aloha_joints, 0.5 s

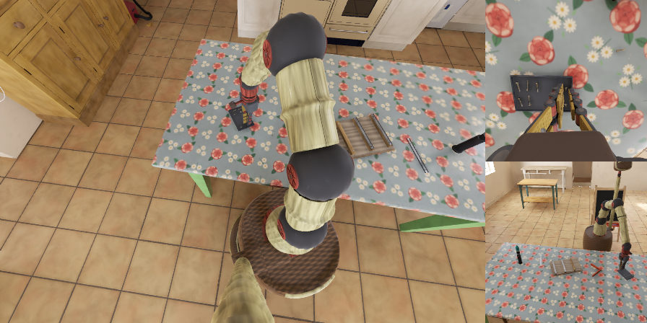R joints 4 20 34 90 0 36 76, 592 -43 800, 1 0 -100, -99 -16 -1, 11. Torso joints 155. Base. Camera 34 172 1623, 38 -13 -91, -31 -95 0
[0.078, 0.357, 0.593, 1.566, 0.004, 0.625, 1.334, 0.08, 0.155, 0.000, 0.000, 0.000]

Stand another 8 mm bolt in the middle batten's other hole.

[0.074, 0.378, 0.602, 1.557, -0.002, 0.599, 1.352, 0.08, 0.155, 0.000, 0.000, 0.000]
